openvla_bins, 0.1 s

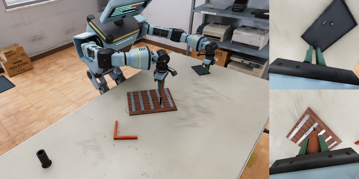R 164 -14 1192, 6 79 61, -47 56 -69, 30. L 580 -146 1554, 5 81 59, 70 -45 56, 12. Base. Camera 851, -5 -81 -59

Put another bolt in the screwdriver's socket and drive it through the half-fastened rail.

128 128 128 128 128 128 0 128 128 128 128 128 128 28 128 128 128
